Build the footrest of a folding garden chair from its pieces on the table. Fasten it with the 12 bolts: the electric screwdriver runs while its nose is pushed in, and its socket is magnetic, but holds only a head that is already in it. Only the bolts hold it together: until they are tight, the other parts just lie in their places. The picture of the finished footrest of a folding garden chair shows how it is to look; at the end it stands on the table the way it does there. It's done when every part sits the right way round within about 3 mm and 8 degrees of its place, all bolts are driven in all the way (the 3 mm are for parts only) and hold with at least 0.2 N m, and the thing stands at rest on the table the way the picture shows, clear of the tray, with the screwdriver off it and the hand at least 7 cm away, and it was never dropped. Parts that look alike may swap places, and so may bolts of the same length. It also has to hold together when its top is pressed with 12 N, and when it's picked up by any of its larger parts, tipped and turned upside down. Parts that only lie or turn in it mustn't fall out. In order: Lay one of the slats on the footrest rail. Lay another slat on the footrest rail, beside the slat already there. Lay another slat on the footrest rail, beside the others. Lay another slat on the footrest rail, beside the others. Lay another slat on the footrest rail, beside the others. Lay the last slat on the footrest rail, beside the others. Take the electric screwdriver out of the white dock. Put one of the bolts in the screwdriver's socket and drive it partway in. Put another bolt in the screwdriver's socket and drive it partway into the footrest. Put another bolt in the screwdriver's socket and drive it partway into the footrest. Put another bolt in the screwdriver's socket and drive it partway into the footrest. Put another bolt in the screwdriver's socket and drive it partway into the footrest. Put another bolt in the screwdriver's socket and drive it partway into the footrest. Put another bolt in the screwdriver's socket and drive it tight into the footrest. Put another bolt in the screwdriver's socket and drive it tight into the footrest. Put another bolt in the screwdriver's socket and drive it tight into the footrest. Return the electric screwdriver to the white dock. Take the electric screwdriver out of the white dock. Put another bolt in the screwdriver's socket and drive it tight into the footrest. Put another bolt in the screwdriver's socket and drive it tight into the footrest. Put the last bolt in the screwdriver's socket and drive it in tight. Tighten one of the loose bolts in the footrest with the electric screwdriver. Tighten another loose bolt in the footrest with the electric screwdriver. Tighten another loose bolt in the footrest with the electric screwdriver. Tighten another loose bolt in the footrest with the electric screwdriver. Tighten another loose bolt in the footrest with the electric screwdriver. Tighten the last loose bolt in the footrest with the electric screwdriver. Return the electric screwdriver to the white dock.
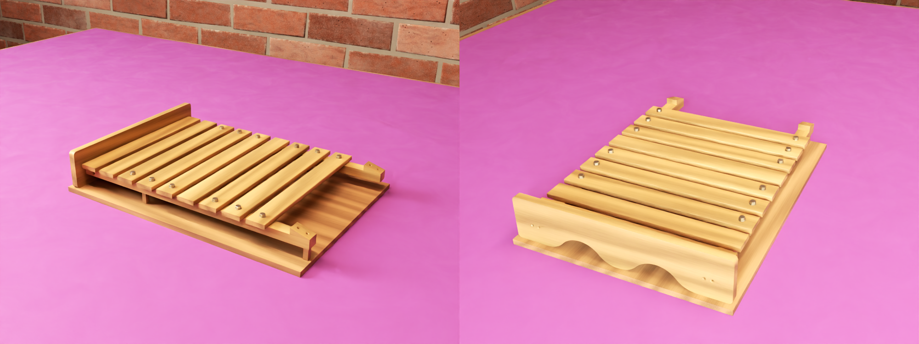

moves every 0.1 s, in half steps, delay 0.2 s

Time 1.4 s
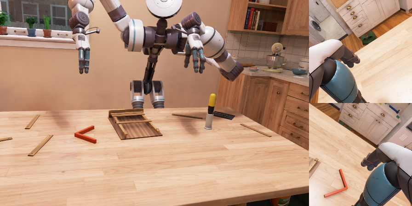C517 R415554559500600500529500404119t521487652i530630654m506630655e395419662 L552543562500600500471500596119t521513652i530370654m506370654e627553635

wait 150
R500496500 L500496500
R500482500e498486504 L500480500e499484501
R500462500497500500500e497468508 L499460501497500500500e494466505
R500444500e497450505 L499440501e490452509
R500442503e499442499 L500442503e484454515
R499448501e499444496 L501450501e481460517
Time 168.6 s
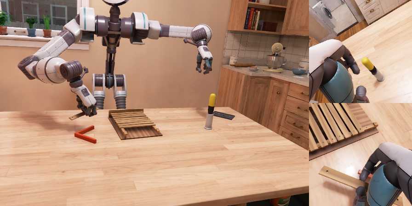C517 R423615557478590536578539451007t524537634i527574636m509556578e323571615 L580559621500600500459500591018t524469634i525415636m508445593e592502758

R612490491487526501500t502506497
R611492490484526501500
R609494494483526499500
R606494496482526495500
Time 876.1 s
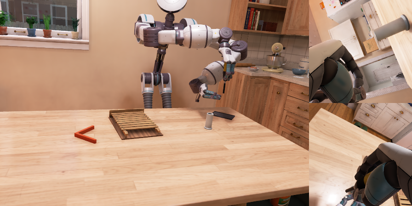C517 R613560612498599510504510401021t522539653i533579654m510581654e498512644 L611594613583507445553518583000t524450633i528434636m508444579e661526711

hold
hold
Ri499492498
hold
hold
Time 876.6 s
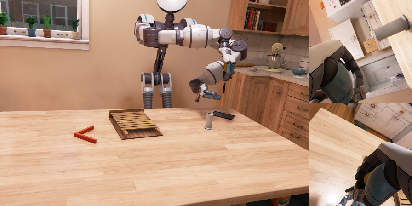C517 R613560612498599510504510401021t522539653i533579654m510581654e498512644 L611594613583507445553518583000t524450633i528434636m508444579e661526711

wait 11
R497500503500504500500
R495506507503512503500
R492512509502518506500
R491512511501524504500
R491510508501528501500e517504504 L500500500
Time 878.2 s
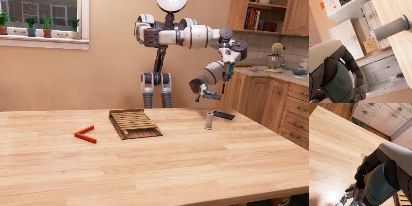C517 R612562613497599512496512401021t522539653i533579654m510581654e500513645 L611594613583507445553518583000t524450633i528434636m508444579e661526711

R493510507500530500500
R494508502500528500500e521500505
R497508500500524503500m499487494e520492504
R499502496500520503500e515482502 L500498500
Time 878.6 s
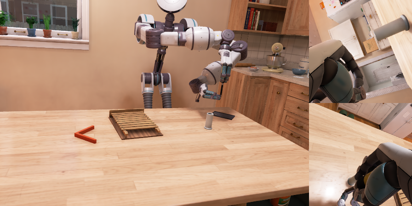C517 R611564615499599513477512403021t522539653i533579654m510581654e503514646 L611594613583507445553518583000t524450633i528434636m508444579e661526711

R499504499500514500500e511482501
R499498499500510500500
R499500501500506500500
R499504501500506500500
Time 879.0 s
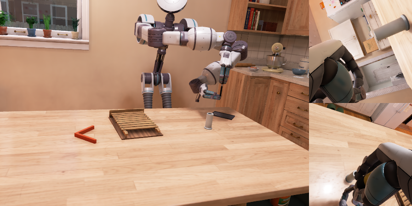C517 R611565614500599513466512407021t522539653i533579654m509581654e505511646 L611593613583507445553518583000t524450633i528434636m508444579e661526711

R499502499
R500502497500502500500
R501502499500502500500
R500502500
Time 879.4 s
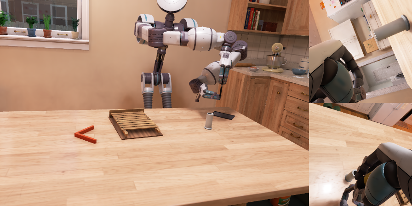C517 R611566614500599513464512408021t522539653i533579654m509581654e506512646 L611594613583507445553518583000t524450633i528434636m508444579e661526711

R499502501e501496499 Lt501496498
R499506501
R500508500
R499506499
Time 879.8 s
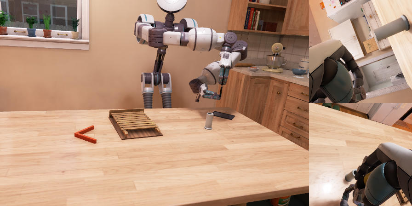C517 R611567614501599513463512408021t522539653i533579654m509581654e506512646 L611594613583507445553518583000t524451633i528434636m508444579e661526711

R500506500
R499508501
hold
hold
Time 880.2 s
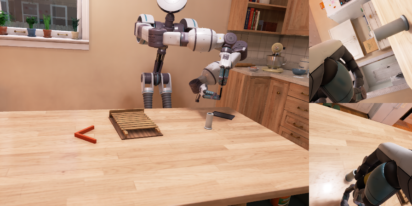C517 R611568614501599513463512408021t522539653i533578654m509581654e506512646 L611594613583507445553518583000t525451633i528434636m508444579e661526711

R500504500
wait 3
R499500501
R499498501 Lt499496498
R499496501
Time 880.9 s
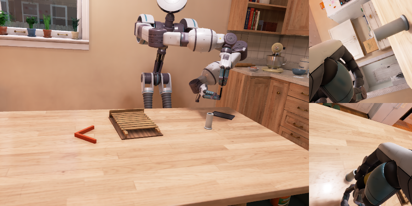C517 R611568614501599513463512408021t522539653i533578654m509581654e506512646 L611594613583507445553518583000t525451633i528435636m508444579e660526711

R499498501
hold
hold
hold
hold
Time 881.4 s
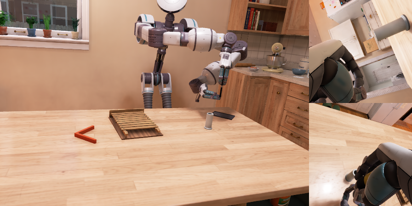C517 R611567614501599513463512408021t522539653i533578654m509581654e506512646 L611594613583507445553518583000t525451633i528434636m508444579e661526711

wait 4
R500498500
R500496500500498500500
R499494501500484500500
R499494501499470501500
R499496501499462501500e471488491
R500496503500460500500
R500496503500458500500
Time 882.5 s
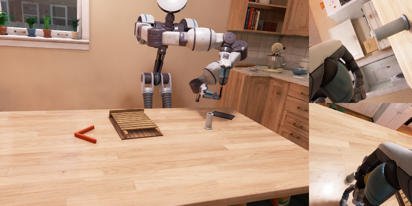C517 R611567614498599512476511404021t522539653i533578654m509581654e502511645 L611594613583507445553518583000t524450633i528434636m508444579e661526711

R499496501500462500500
R499500501500476500500
R500502500
R501506501
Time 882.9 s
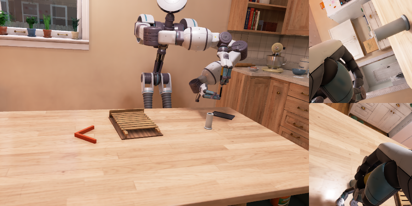C517 R610567614495599511502511401021t522539653i533579654m509581654e496511644 L611594613583507445553518583000t524450633i528434636m508444579e661526711

R501506501
R500508500
Lt499497499m500500501
Lm500501502
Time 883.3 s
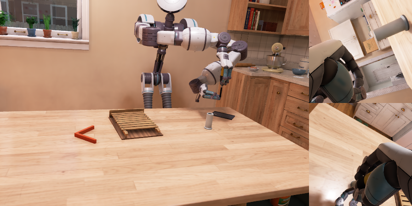C517 R611568614495599511503512401021t522539653i533579654m509581654e496512644 L611594613583507445553518583000t525451633i528434636m508444579e661526711

Lm500501503
hold
R500504500
hold
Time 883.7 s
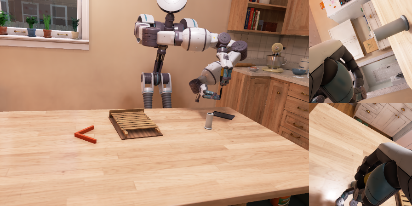C517 R611568614495599511503512401021t522539653i533579654m509581654e496512644 L611594613583507445553518583000t525451633i528434636m508445581e661526711

Lt499497498
R499500501
R497496503e500492500
R499496501
R499496501
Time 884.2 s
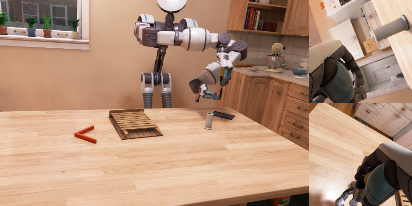C517 R610568614495599511503512401021t522539653i533579654m509581654e496511644 L611594613583507445553518583000t525451633i528435636m508445582e661526711

hold
hold
hold
hold
hold
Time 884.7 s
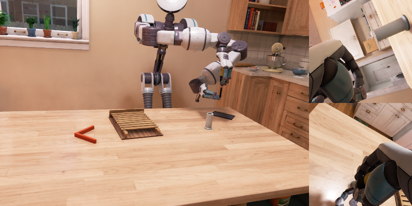C517 R610568614495599511503511401021t522539653i533579654m509581654e496511644 L611594613583507445553518583000t525451633i528435636m508445582e660526711

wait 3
Lt499498499i500503498
L500500500m500500501
L500502500m500500502
L500506500i500502499
L500510500m500500502
L500514500m500500502
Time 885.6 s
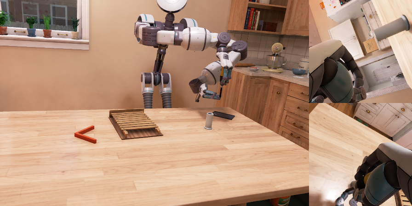C517 R610568614495599511503512401021t522539653i533579654m509581654e496511644 L611594613583507445553518583000t524451633i528435636m508445583e660526711

L499518501t500499500m500500503
L496518504
L487518509t501499499
L479514513t501499499m500500501
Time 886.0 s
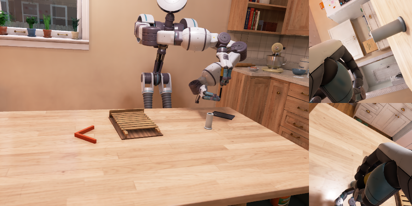C517 R610568614495599511503512401021t522539653i533579654m509581654e496511644 L610597613583507445553518583000t524450633i528435636m509445586e659529711

L484510509
Lm500500501
hold
hold
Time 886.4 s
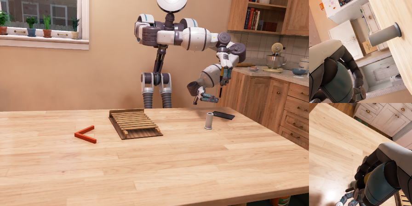C517 R610568614495599511503512401021t522539653i533579654m509581654e496511644 L608600615583507445553518583000t524450633i528435636m509445587e658531710

hold
hold
hold
hold
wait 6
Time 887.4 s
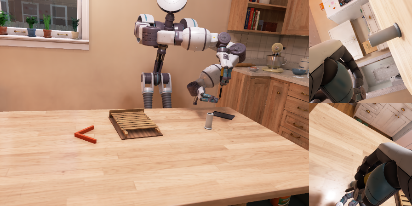C517 R610568614495599511503512401021t522539653i533579654m509581654e496511644 L608600615583507445553518583000t524450633i528435636m509445587e658531710

hold
hold
hold
hold
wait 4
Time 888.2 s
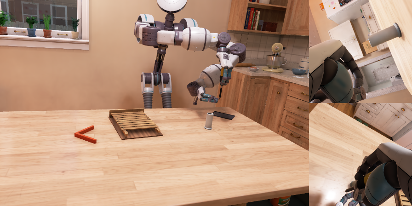C517 R610568614495599511503512401021t522539653i533579654m509581654e496511644 L608600615583507445553518583000t524450633i528435636m509445587e658531710

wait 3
R496490496
R491482490
R473472473504498499500 L504502504501498499500
R450470459507492496500e443486490 L508504509506496498500
R422474446512488495500 L509506513516490497500
